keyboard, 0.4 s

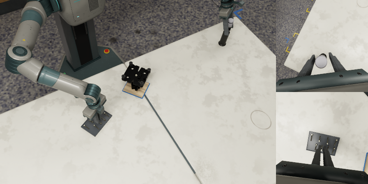R -190 1329 657, 0 100 0, 51 0 86, 10. L 559 1240 1215, 28 94 -18, -53 0 -85, 60. Base. Camera 2128, 1 85 53, 100 -1 0

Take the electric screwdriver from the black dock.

L> d1 x40
